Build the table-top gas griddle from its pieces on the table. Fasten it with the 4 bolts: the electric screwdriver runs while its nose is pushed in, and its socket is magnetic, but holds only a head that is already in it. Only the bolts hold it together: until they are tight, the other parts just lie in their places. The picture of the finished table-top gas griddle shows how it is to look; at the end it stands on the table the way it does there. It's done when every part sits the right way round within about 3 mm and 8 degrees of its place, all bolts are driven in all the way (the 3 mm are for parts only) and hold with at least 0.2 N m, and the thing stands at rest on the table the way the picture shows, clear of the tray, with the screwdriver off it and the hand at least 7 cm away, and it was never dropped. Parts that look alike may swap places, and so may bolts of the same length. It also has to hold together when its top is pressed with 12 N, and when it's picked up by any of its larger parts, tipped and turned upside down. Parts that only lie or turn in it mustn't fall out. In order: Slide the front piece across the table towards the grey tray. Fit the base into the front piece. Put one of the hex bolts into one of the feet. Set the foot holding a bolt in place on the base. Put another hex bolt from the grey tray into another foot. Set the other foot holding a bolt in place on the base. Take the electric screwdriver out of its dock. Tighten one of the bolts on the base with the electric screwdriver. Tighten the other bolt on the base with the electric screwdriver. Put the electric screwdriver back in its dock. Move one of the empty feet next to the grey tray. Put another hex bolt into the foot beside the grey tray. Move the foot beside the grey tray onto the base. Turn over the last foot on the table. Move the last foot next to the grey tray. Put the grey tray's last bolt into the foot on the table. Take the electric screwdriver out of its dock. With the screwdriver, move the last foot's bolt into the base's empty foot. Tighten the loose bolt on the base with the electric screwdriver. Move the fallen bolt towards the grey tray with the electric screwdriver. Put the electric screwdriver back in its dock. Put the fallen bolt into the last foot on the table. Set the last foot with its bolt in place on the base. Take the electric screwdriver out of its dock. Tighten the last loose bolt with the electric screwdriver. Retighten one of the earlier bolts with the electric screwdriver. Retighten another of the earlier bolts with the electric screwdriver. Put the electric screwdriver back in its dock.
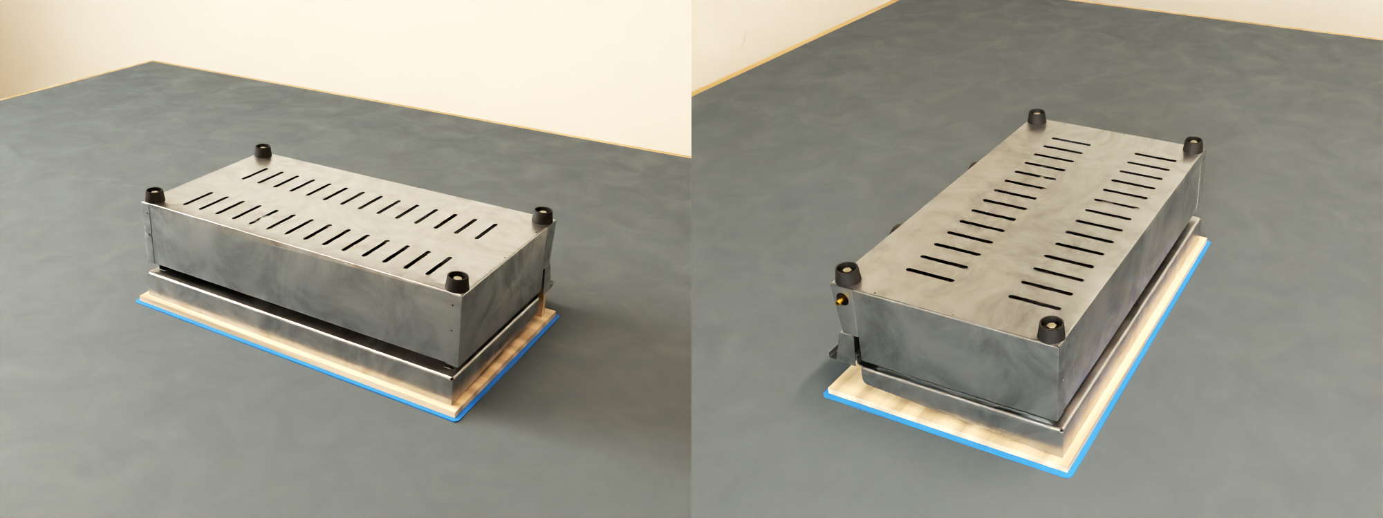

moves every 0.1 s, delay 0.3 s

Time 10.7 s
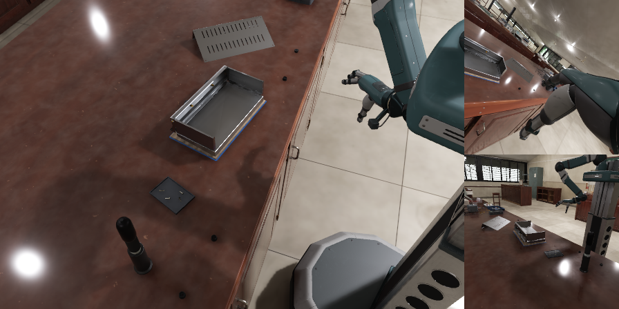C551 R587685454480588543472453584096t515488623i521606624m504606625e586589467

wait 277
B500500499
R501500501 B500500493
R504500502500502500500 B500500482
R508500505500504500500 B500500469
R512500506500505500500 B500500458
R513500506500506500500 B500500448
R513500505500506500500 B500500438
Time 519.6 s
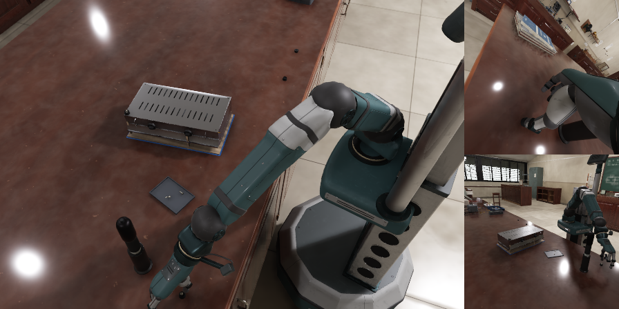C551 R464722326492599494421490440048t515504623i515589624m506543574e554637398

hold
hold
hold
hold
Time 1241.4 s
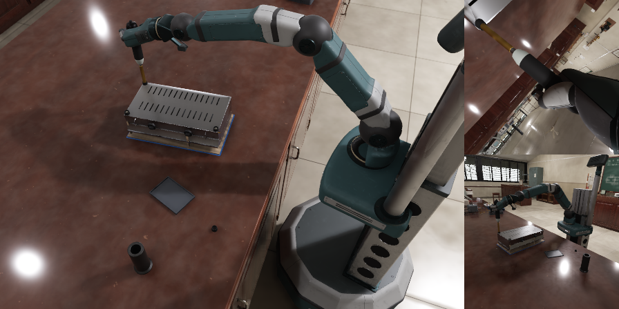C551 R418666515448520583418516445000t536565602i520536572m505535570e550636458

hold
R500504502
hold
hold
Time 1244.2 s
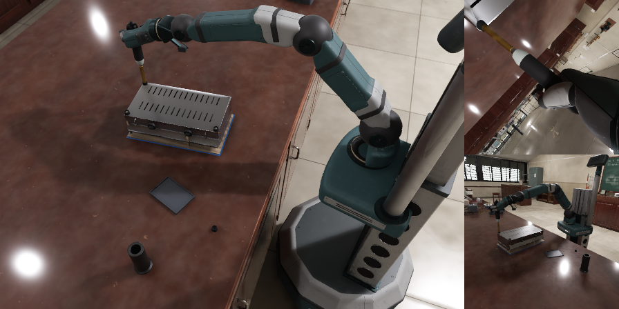C551 R418667515448520583418516445000t536565602i519536572m505535570e550636458

hold
hold
hold
hold
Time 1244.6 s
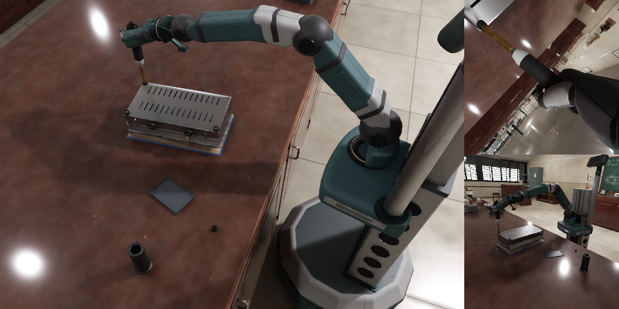C551 R418667515448520583418516445000t536565602i520536572m505535570e550636458

hold
hold
hold
hold
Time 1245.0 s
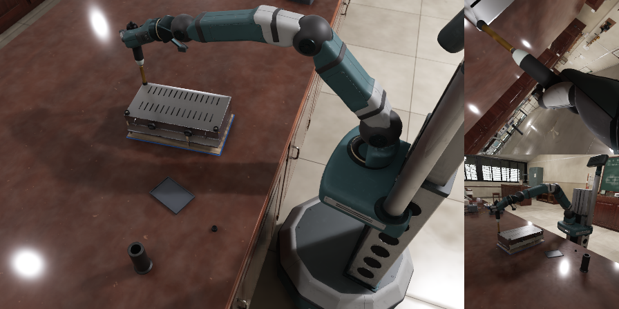C551 R418667515448520583418516445000t536565602i520536572m505535570e550636458

hold
hold
hold
hold
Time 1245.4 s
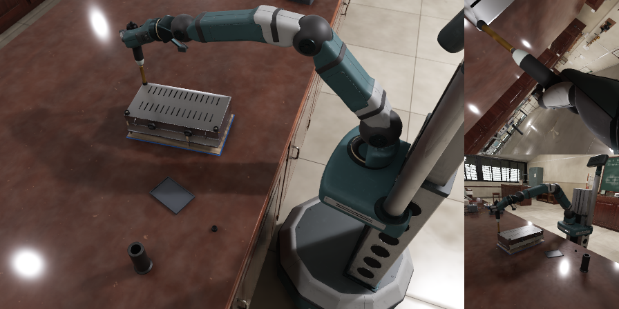C551 R418667515448520583418516445000t536565602i520536572m505535570e550636458

hold
hold
hold
hold
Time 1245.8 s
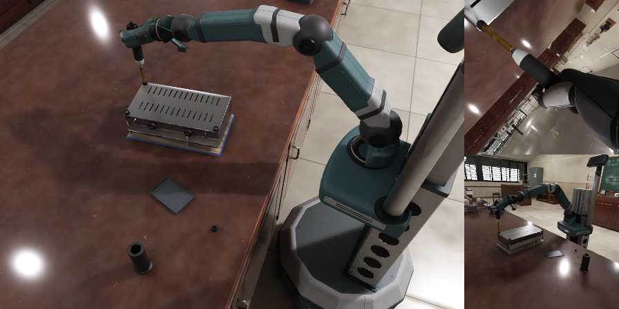C551 R418667515448520583418516445000t536565602i520536572m505535570e550636458

hold
hold
hold
hold
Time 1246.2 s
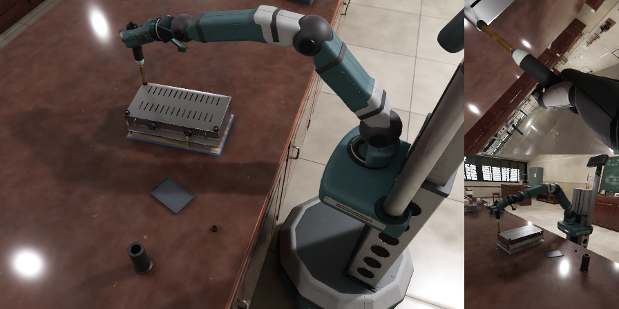C551 R418667515448520583418516445000t536565602i520536572m505535570e550636458

hold
hold
hold
Ri502508481
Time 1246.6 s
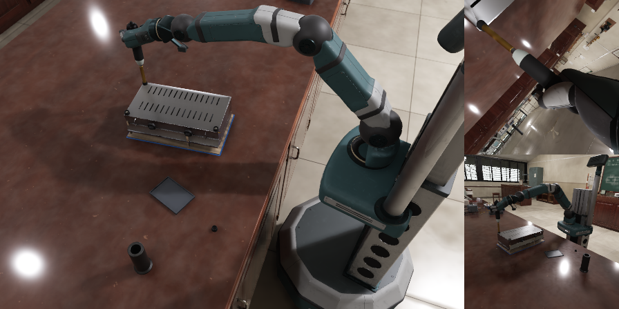C551 R418667515448520583418516445000t536565602i520536572m505535570e550636458

hold
hold
hold
hold
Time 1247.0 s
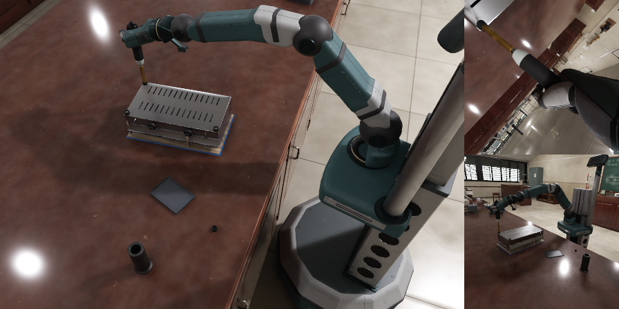C551 R418667515448520583418516445000t536565602i520536572m505535570e550636458

hold
Rm501510484
hold
hold
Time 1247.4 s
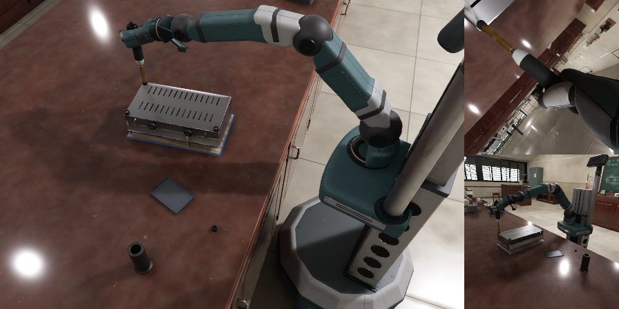C551 R418667515448520583418516445000t536565602i520536572m505535570e550636458

hold
hold
hold
hold
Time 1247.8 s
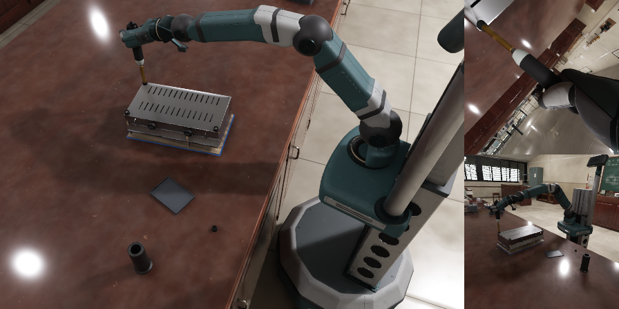C551 R418667515448520583418516445000t536565602i520536572m506535570e550636458

hold
hold
hold
hold
